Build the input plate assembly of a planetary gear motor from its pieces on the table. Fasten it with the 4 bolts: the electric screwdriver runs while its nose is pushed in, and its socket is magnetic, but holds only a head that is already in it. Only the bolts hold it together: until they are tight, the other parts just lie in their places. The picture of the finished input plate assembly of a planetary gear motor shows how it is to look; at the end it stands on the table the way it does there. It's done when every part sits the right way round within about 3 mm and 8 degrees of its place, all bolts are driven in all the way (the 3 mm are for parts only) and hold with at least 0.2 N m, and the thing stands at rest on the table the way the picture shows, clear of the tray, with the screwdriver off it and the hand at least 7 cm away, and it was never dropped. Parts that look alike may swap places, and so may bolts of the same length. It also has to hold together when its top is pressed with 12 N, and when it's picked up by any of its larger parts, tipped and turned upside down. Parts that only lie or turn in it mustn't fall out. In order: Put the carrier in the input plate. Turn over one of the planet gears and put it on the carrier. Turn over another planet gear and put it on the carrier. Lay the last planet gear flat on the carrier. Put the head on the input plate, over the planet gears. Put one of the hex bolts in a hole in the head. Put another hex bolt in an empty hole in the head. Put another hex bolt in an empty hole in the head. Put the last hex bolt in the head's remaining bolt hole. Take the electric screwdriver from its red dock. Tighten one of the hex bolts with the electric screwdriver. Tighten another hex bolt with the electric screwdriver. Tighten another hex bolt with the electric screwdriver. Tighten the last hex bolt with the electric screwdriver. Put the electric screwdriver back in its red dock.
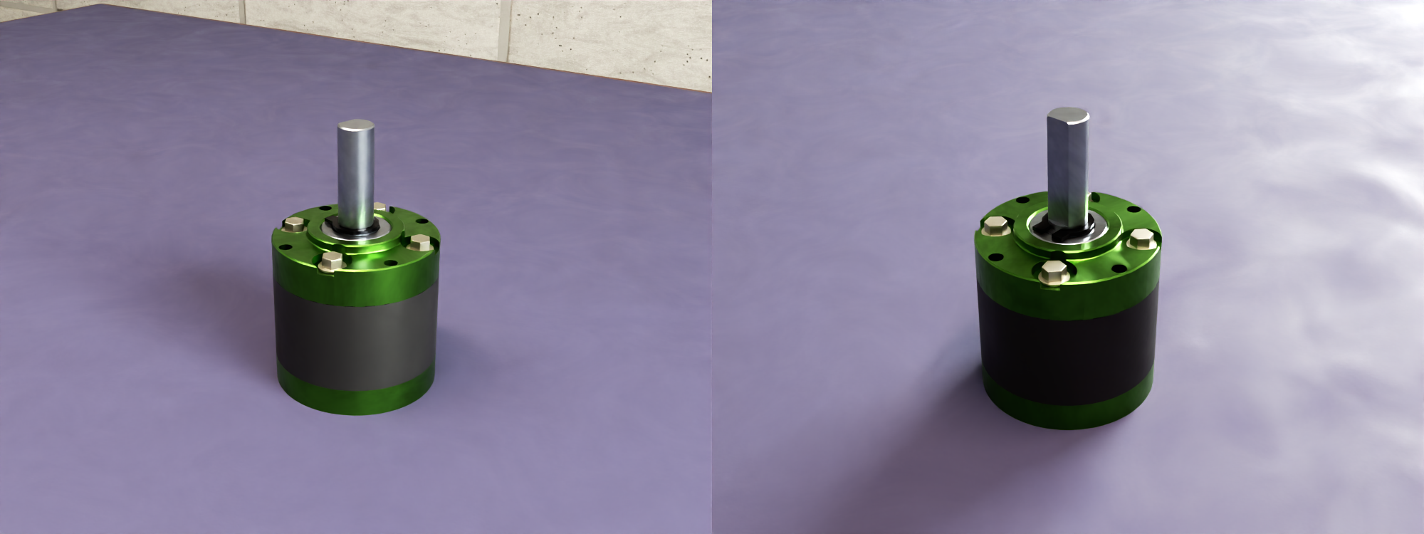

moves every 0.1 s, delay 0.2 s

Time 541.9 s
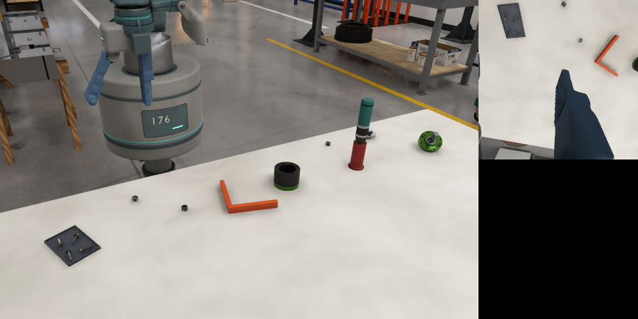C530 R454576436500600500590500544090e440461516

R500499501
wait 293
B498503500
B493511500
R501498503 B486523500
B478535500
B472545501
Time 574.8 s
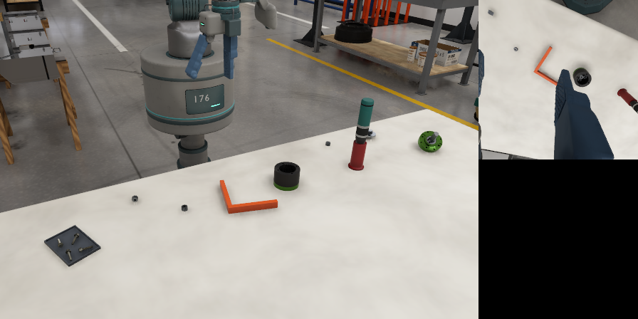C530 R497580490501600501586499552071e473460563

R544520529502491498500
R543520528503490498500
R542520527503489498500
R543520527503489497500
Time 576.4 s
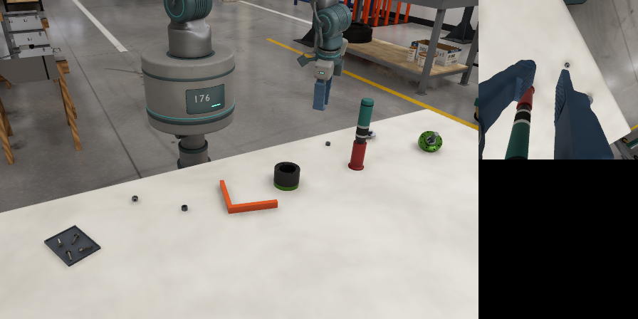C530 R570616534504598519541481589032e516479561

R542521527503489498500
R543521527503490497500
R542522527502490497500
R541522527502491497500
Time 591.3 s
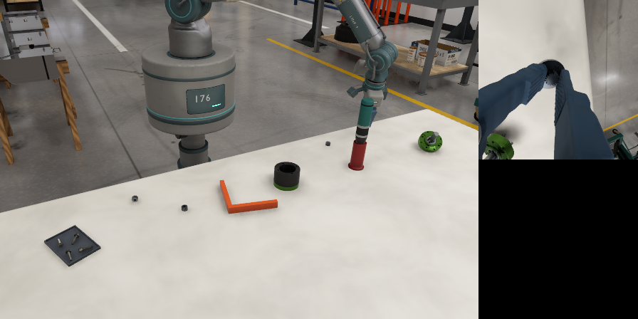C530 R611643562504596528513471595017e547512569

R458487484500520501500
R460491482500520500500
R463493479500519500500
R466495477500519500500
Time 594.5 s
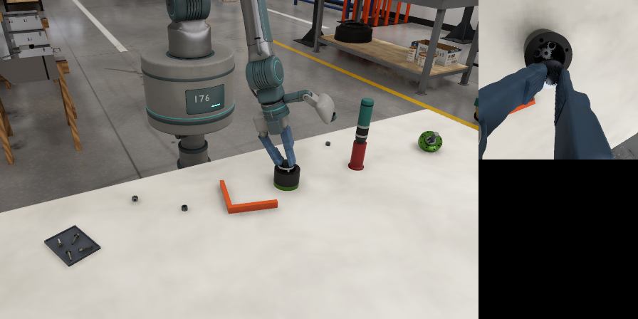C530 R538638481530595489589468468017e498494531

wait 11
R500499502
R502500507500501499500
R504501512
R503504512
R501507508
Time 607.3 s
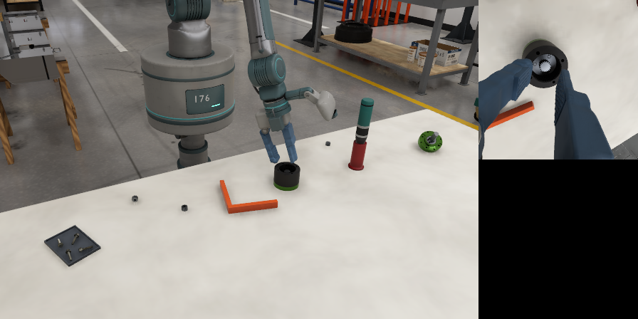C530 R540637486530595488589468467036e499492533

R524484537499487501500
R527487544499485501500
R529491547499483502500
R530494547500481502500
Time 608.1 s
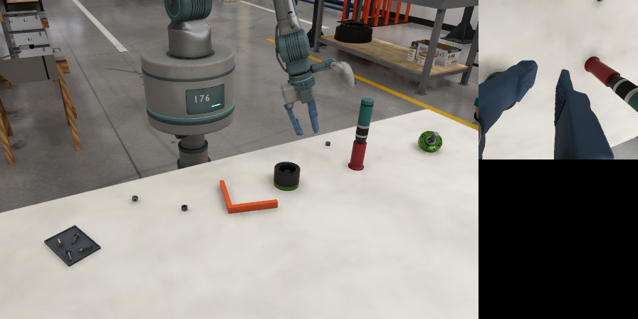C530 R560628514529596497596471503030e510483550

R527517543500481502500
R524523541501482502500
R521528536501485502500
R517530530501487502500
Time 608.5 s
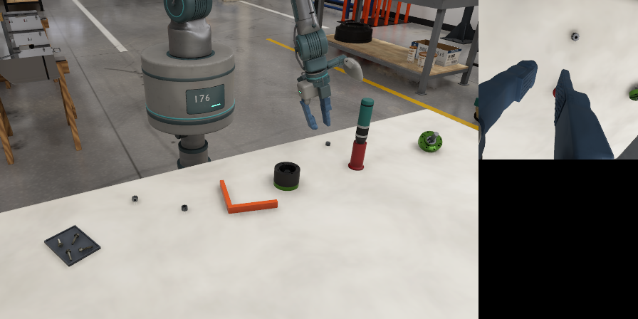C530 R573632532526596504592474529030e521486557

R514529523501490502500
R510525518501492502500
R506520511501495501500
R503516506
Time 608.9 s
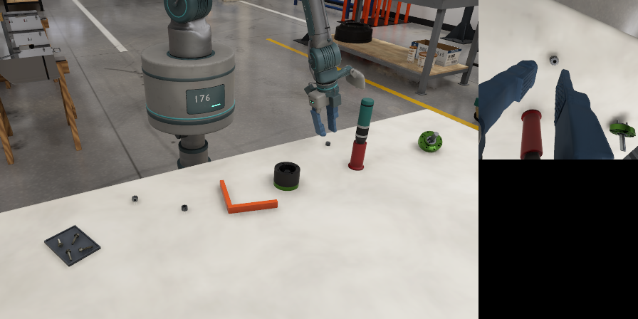C530 R581645545521597509586477546030e533496561

R501509503
R500503501
hold
hold
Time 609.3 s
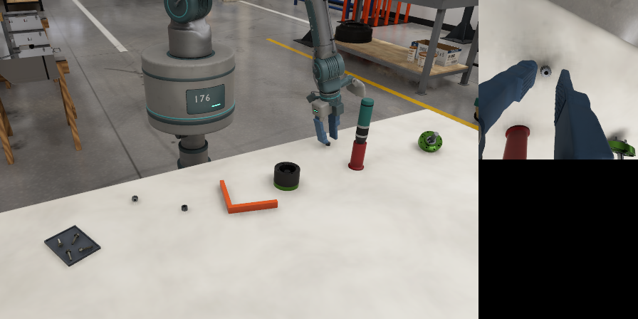C530 R583652548519597511584478550030e537502561

hold
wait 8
R497499502500500500490
R493501504
R490504505
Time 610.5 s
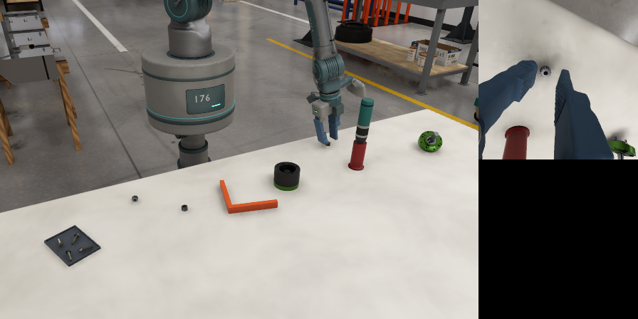C530 R583652548520597511584477550030e537502560

R492507504
R495508502
R498507501
R499506501
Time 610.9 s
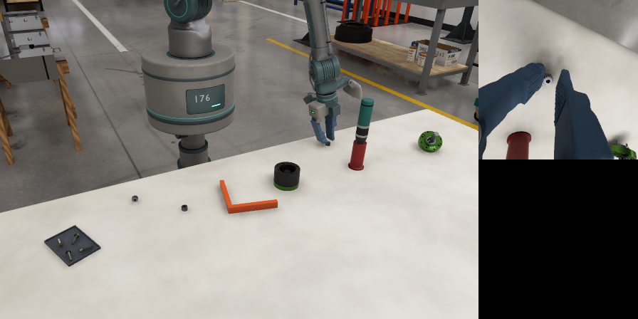C530 R581654550519597511584478550020e537503560

R499504501
R498503501
hold
R498500500
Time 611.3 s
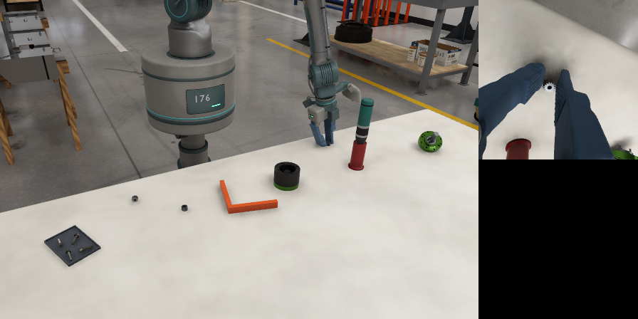C530 R581657550519597511584478550020e539505560

R498500500500500500490
hold
hold
hold
hold
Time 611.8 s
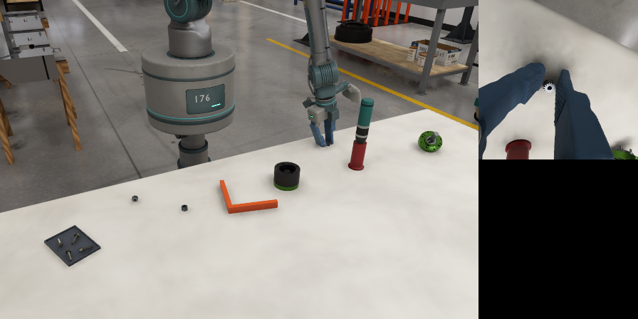C530 R581657550519597511584477550020e539505560

hold
R498500501500500500494
R498499501500500500504
R498497501
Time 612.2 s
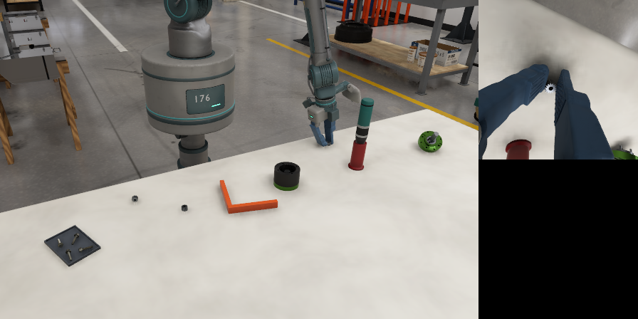C530 R581657550519597511584477550015e539506560

R498495501
R499494501
R499492501
R499491501
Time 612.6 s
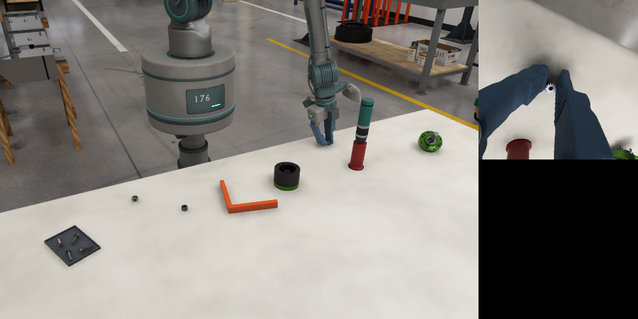C530 R581657550519597511584477550015e538505560

hold
R499496500
R499498500
hold
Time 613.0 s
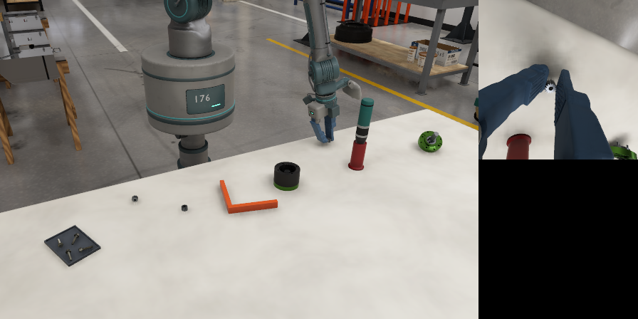C530 R581654550519597512584477550015e537503560

hold
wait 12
R498495500500498500500
R497492499500497502500
R496492497500495505500
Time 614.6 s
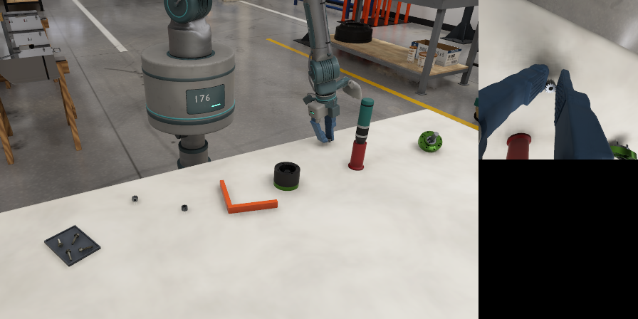C530 R581654550519597512584477550015e537503560

R495496497500492507500
R494498497500489509500
R493499496500487511500
R493498495499486512500
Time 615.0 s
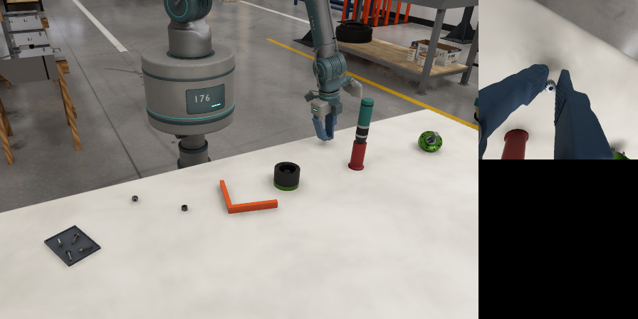C530 R580652549511598513580483557015e537502561

R493498496499485513500
R494498496500485513500
R493499496500486513500
R493498495500486512500
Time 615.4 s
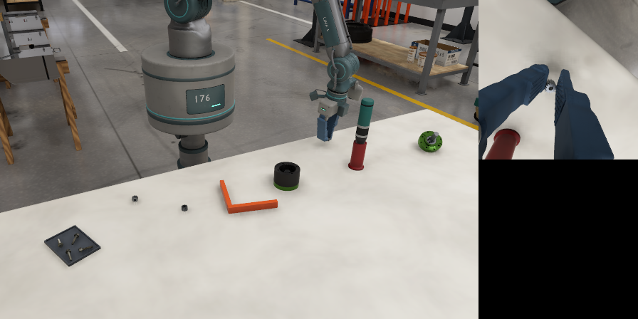C530 R577652547492599513569496573015e540505562

R493498496500485512500
R494498496500485512500
R494499496499485513500
R495498496499486513500
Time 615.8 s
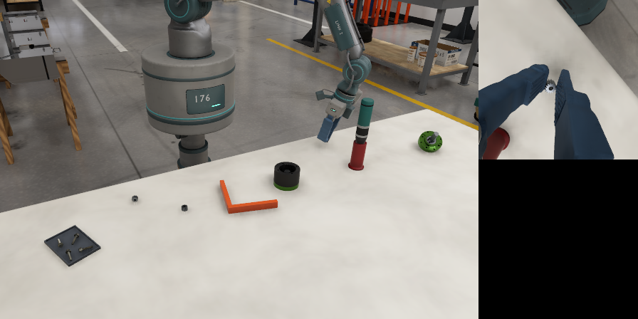C530 R575652545472595510552506585015e543511563

R495498496500486513500
R494498496500486512500
R494498496500485512500
R494498496500485512500
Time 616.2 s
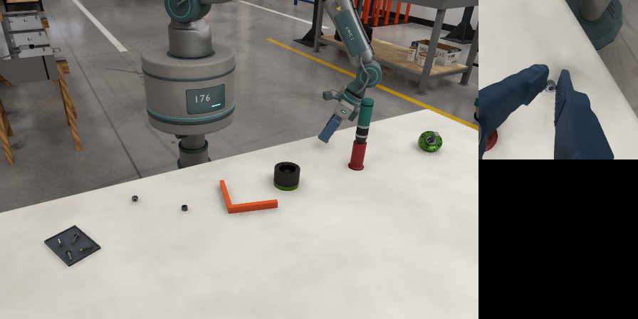C530 R573651543454589503532513594015e548518566

R494498495499485513500
R495498495499485513500
R496498496499485513500
R496498495500486512500
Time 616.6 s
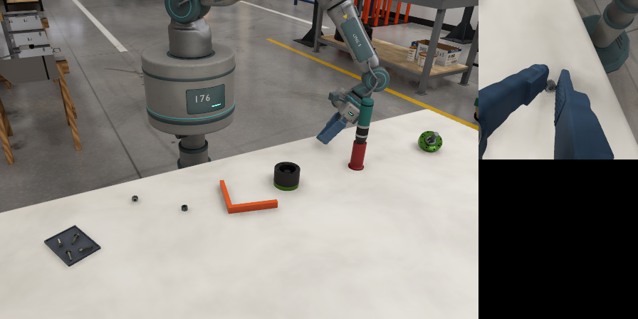C530 R571651542440579492508517598015e552526569

R495498495500486512500
R495498494500486512500
R496498495499485513500
R496498495499485513500
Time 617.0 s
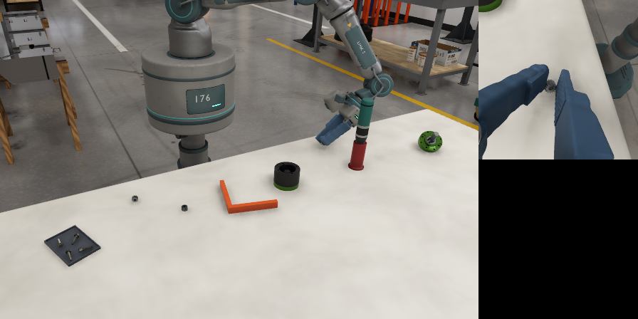C530 R570651539430568479485515598015e555534573

R495498495500485512500
R496497494500485512500
R495497494499485512500
R496498494499485513500
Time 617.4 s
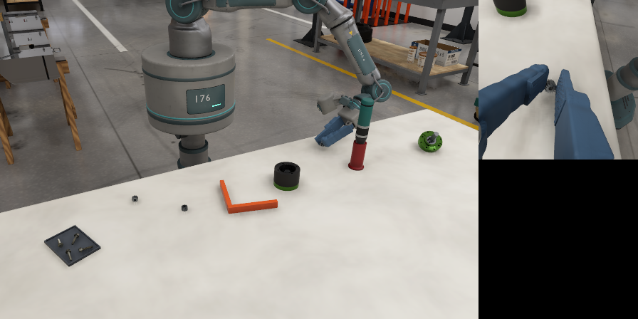C530 R568650537425555464463510592015e558541577

R495498494500485513500
R495499494500486513500
R496500493499486511500
R496504494499490508500
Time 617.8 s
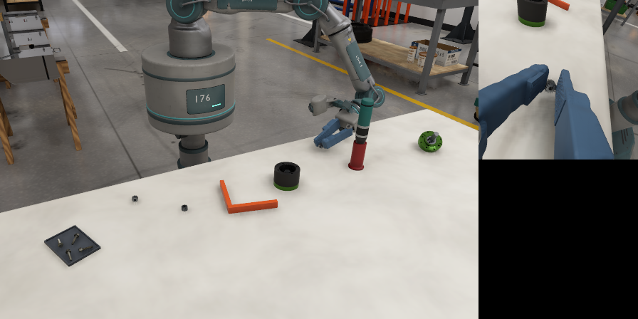C530 R567650534426542448443502582015e559547581

R496507496
R497506497
R499504499
hold
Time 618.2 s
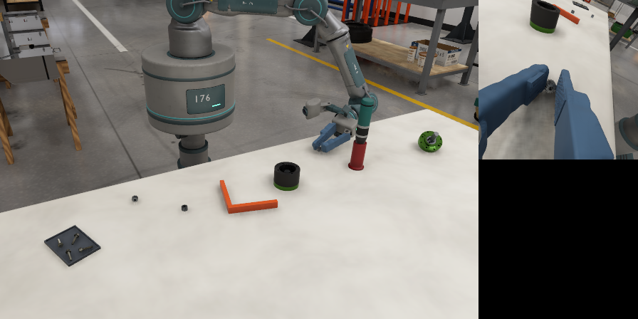C530 R566653532428534439434496575015e560551583

R499500501500500500514
R499500500500500500508
hold
hold
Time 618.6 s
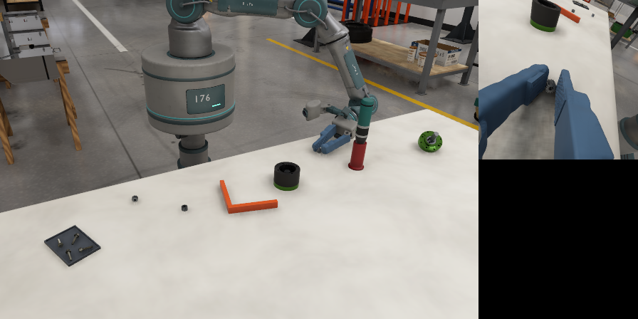C530 R566653532428534439434496575017e560553583

R498498501
hold
R498498501
R498497501
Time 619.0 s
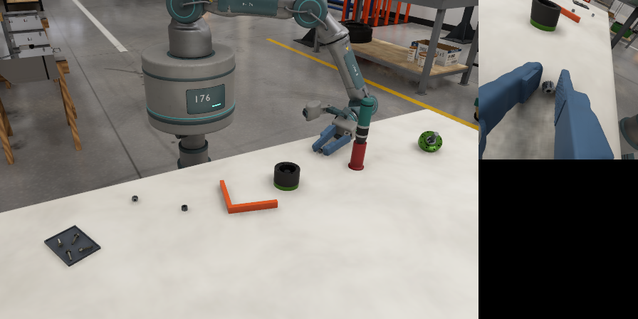C530 R566654532428534439434496575023e560553583

R498496502
hold
hold
R498498500
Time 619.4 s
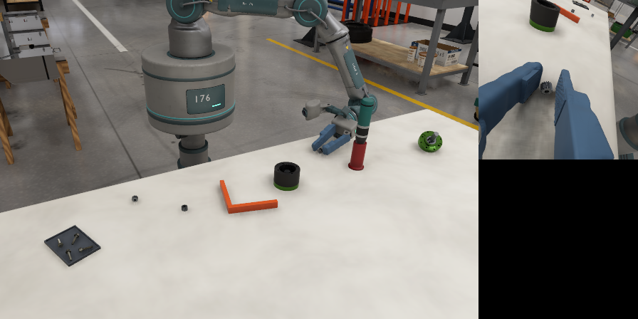C530 R565653532428534439434496575023e560552583

hold
hold
hold
hold
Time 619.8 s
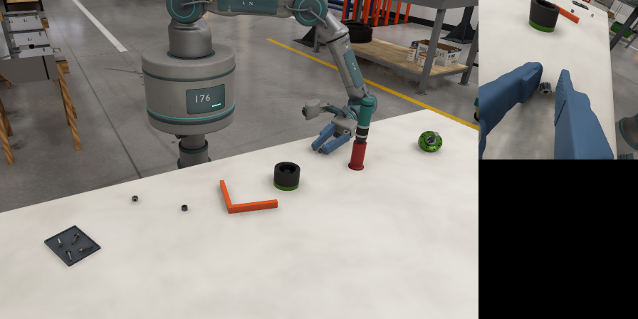C530 R565653532428534439434496575023e560552583

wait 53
R499494501503499498500
R500488501507499495500
R500485501511499492500
R500487501515500491507
R500489501517500490500
R500490501517499489500
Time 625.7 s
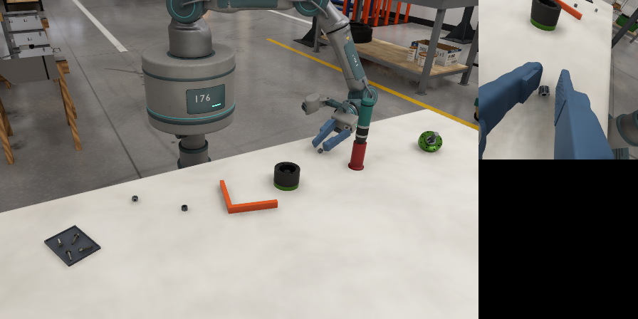C530 R566650533432544442433494574023e559542582

R500491502517499489500
R501491503517499489500
R501492502517500489500
R500492501517500489500
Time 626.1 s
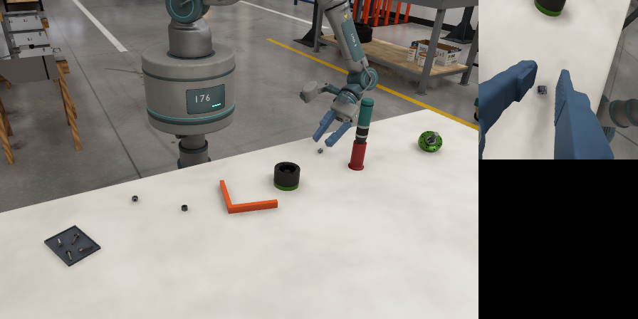C530 R566646533441565453430487571030e554524578

R500491501517500489500
R501491501517499489500
R501496501517499489500
R501502500517499489500
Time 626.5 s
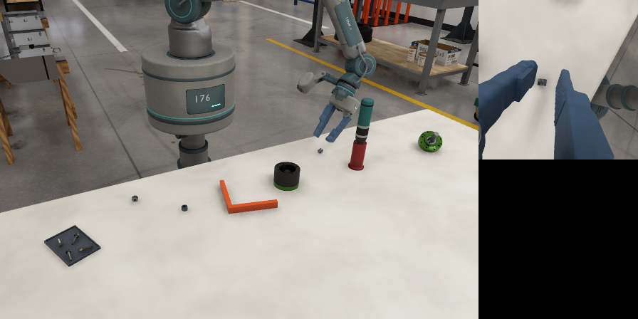C530 R567643534453583470427482566030e547511572

R501506500517500489500
R501509501517500489500
R500512502517499489500
R501513502517499489500
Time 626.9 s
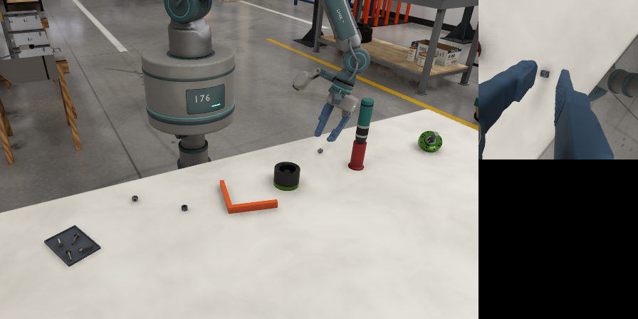C530 R568644534467594491423479561030e541505564

R500514502513500492500
R499514501507500496500
R499510501
R499503501500500499500
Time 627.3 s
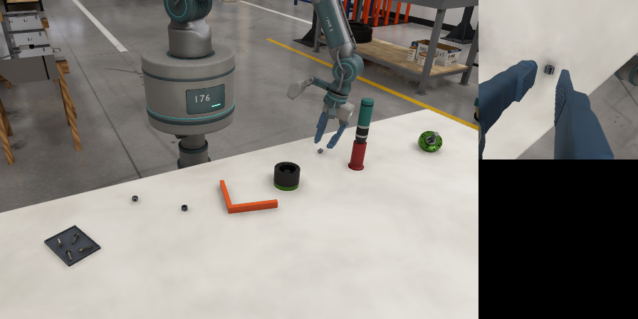C530 R568649534481597511420478555030e537507556

hold
hold
hold
hold
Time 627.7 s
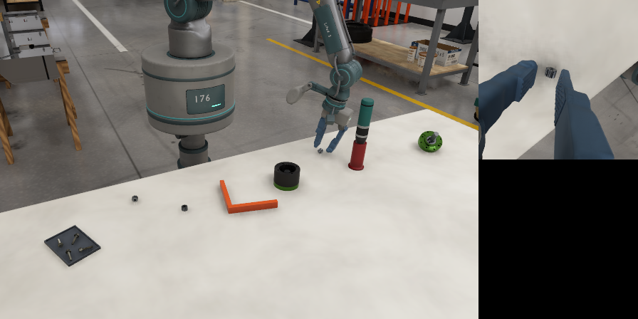C530 R569652534482598513419478555030e537509554

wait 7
R498499500500500500490
R496501497
R494504494
R494506494
R495507496
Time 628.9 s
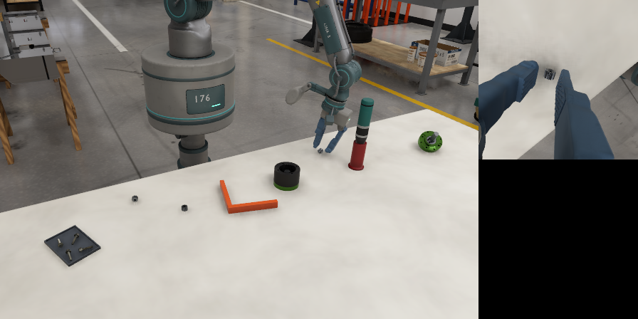C530 R568653533482597513419478555019e537509554

R497507499
R499506501
R499504501
R499503501
